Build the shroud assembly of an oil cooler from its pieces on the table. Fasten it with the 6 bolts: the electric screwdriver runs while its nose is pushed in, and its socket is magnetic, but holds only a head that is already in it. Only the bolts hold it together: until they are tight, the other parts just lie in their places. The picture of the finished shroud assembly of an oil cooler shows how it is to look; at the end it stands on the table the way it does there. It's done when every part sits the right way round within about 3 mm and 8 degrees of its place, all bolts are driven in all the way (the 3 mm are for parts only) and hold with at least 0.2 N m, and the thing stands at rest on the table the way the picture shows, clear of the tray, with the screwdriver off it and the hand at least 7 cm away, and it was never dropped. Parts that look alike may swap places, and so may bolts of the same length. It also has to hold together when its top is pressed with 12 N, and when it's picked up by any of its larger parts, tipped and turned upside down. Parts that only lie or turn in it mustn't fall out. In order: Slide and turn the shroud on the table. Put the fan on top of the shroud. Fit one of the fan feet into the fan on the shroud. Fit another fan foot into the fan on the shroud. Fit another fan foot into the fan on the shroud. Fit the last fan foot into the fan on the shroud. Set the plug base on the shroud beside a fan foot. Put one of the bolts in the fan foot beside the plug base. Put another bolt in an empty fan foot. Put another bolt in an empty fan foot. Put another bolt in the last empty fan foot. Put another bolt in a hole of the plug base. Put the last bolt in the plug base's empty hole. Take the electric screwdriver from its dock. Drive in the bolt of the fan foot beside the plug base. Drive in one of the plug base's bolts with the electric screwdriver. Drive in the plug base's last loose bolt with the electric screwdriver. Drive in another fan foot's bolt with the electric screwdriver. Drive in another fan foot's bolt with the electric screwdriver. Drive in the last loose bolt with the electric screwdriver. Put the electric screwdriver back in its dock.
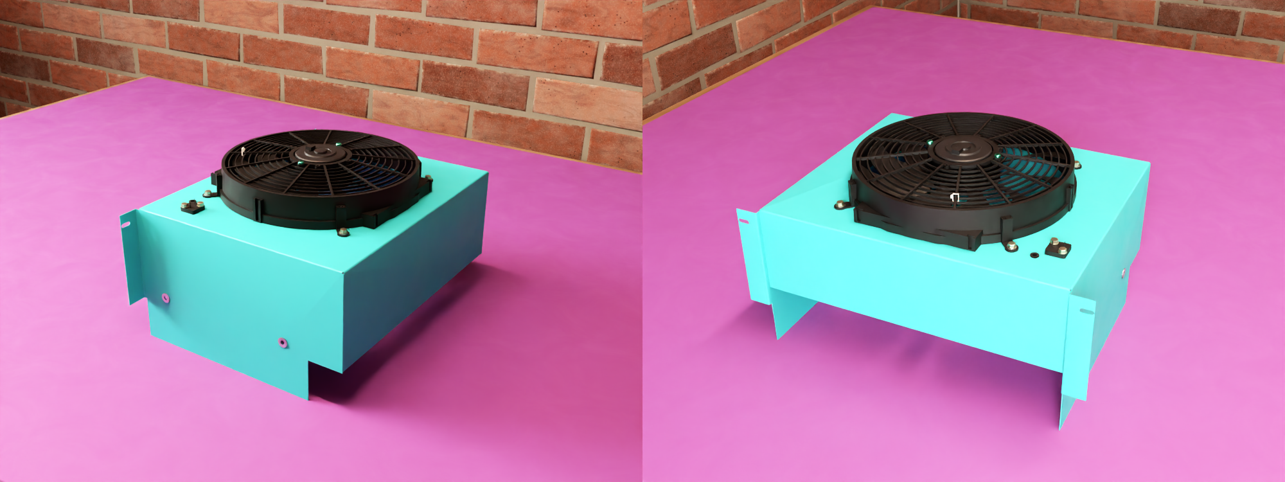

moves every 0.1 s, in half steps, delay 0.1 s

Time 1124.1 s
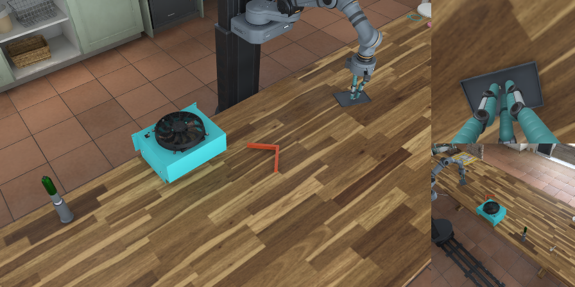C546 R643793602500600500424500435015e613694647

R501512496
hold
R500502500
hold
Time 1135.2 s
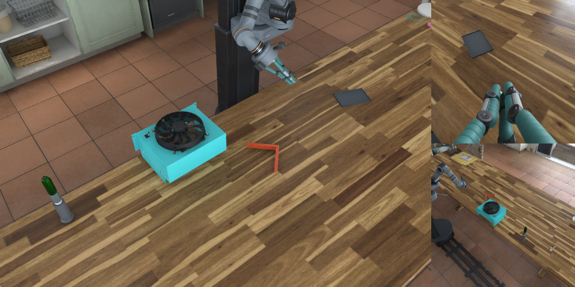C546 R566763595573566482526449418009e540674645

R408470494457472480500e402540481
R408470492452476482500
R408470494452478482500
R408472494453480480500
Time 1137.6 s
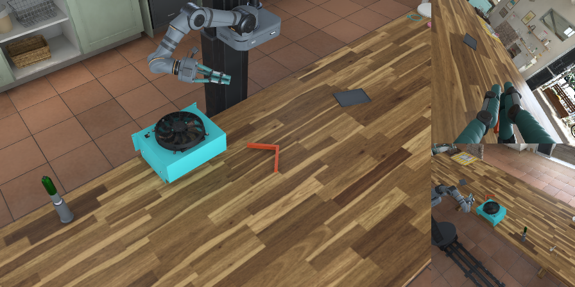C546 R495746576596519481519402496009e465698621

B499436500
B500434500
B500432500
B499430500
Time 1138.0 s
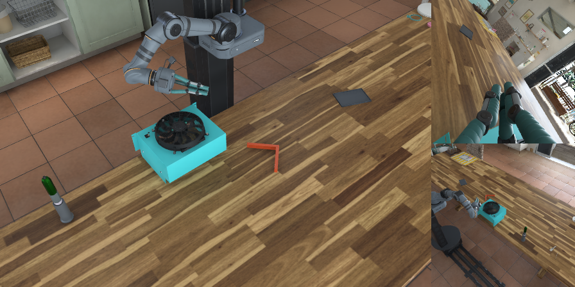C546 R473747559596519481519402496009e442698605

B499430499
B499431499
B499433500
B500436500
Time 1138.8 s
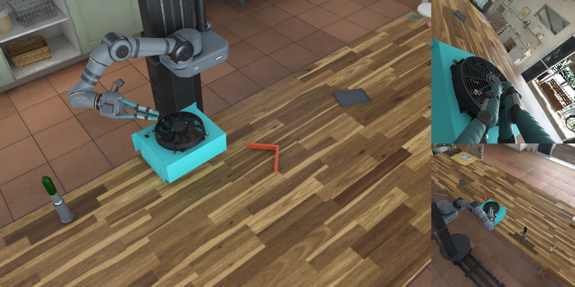C546 R426747526596519481518402496009e396698571

B500462500
B499470500
B499477500
B500485500
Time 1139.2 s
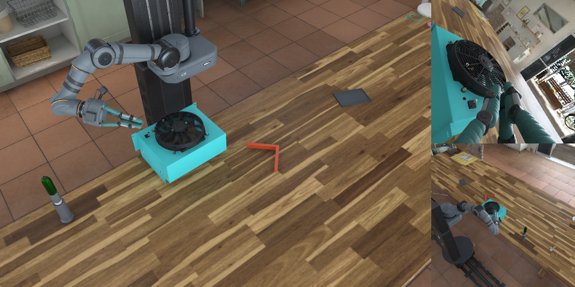C546 R413747517596519481518402496009e382698561

hold
hold
hold
hold
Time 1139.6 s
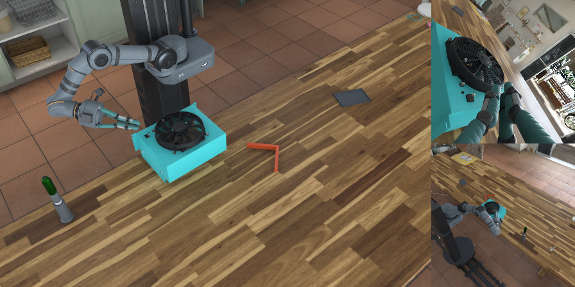C546 R412746515596519481519402496009e379699558

hold
hold
hold
hold
hold
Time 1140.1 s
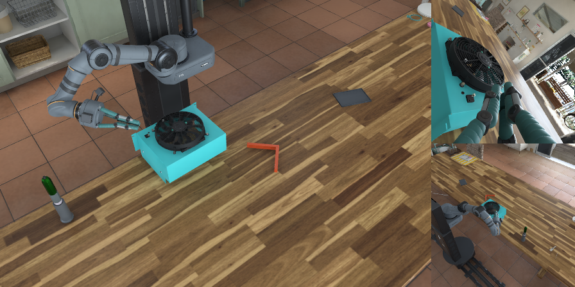C546 R412746515596519481519402496009e379698558

hold
hold
R504508499
R512522498
R515522496
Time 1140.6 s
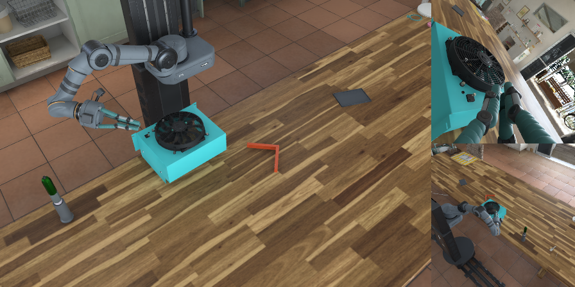C546 R412748515596519481519402496009e379699558

hold
R500502500
hold
hold
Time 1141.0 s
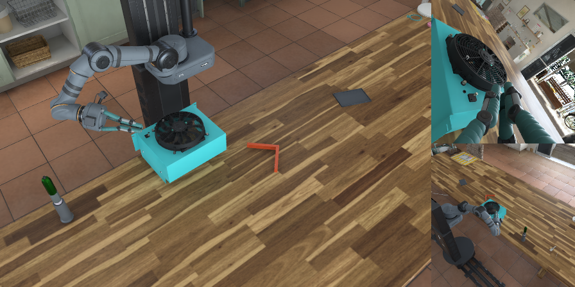C546 R414750515596519481518402496009e379700557

hold
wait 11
R500502502
R501506504
R501508506
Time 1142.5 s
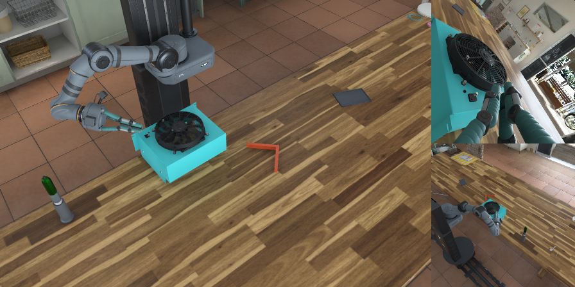C546 R414750515596519481519402496009e379700557

R501510506
R501510506
R501510506
R501508506
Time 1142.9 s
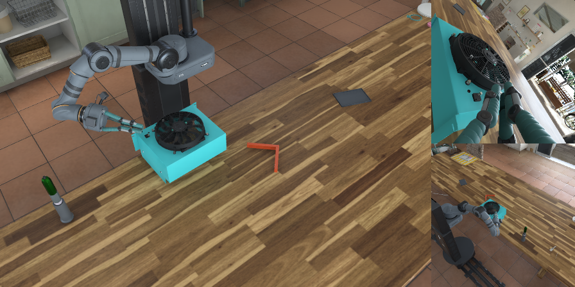C546 R414752516596519481518402496009e379701558

R501508506
R501510506
R501510506
R501510504
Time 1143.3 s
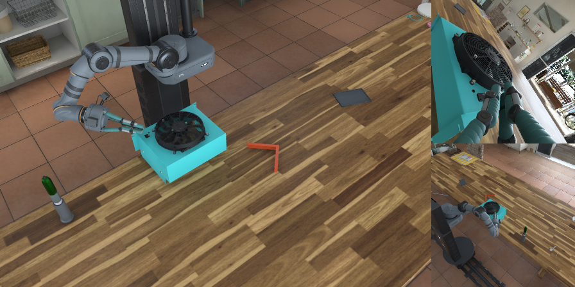C546 R414754517596519481518402496009e379702558

R501510504
R501510504
R499510504
R499510504
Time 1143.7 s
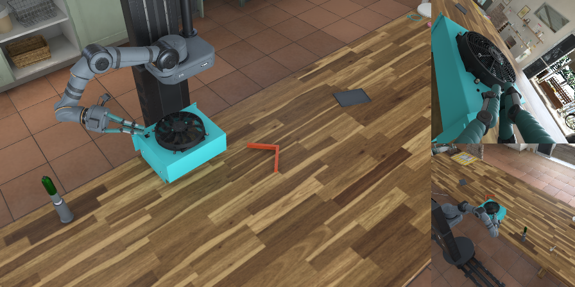C546 R415756518596519481518402496009e378703558

R499510504
R501510504
R501510504
R501510504
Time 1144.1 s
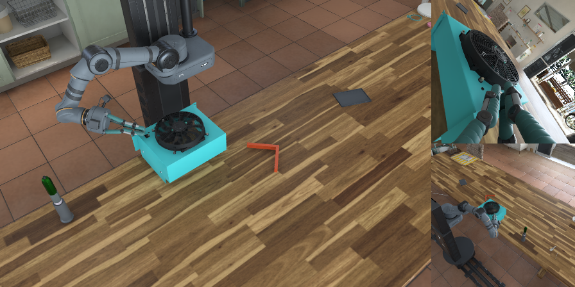C546 R415759519596519481518402496009e378704558

R499510504
R500506502
hold
hold
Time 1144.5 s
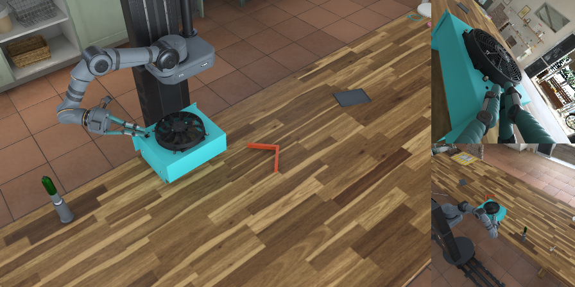C546 R415760520596519481518402496009e377705558

hold
hold
R500502500
R502502500
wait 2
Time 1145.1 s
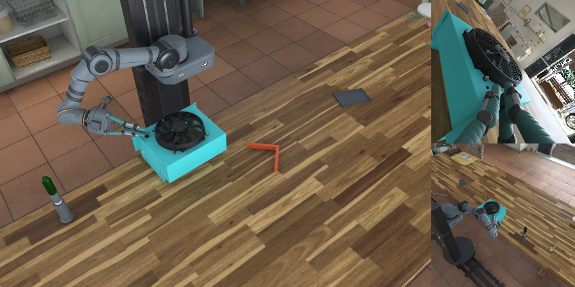C546 R415761520596519481519402496009e377705558

hold
R500502500
hold
R500502500
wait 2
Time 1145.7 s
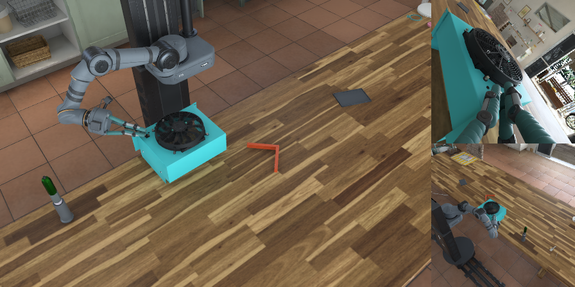C546 R415761520596519481518402496009e377705558

hold
R500502500
hold
hold
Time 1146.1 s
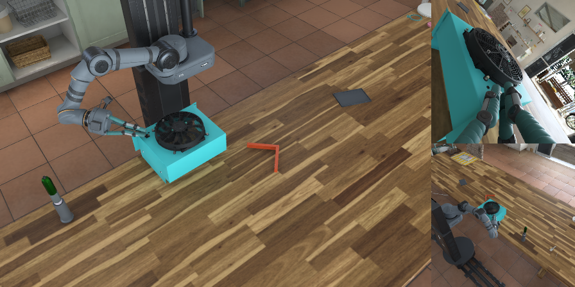C546 R415761520596519481519402496009e377705558

hold
hold
hold
hold
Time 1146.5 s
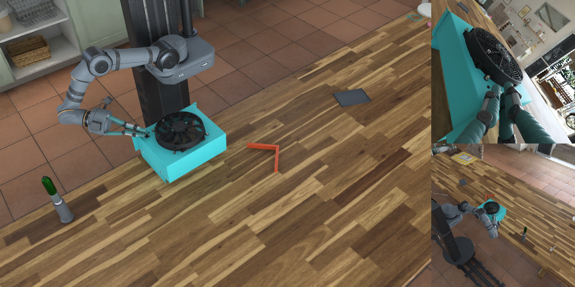C546 R415761520596519481519402496009e377705558

hold
R500502500
hold
hold
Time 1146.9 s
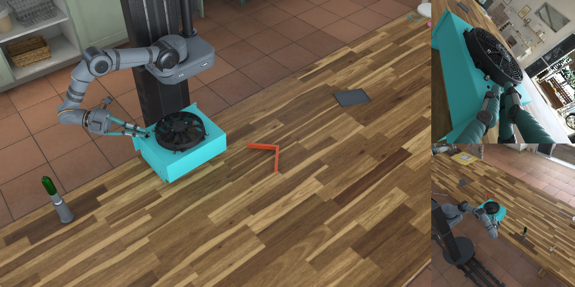C546 R415762520596519481519402496009e377706558

R500502500
hold
hold
hold
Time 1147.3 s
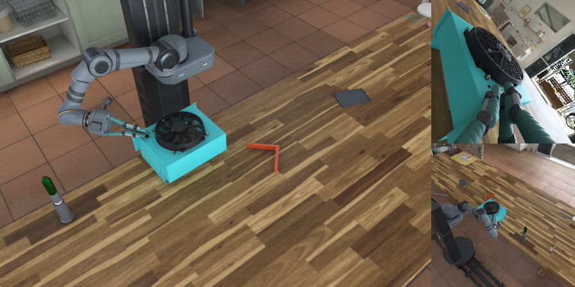C546 R415762520596519481518402496009e377706558

hold
hold
hold
hold
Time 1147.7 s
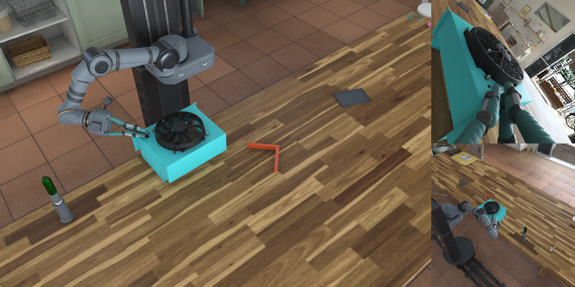C546 R415762520596519481519402496009e377706558

hold
R500502500
hold
hold
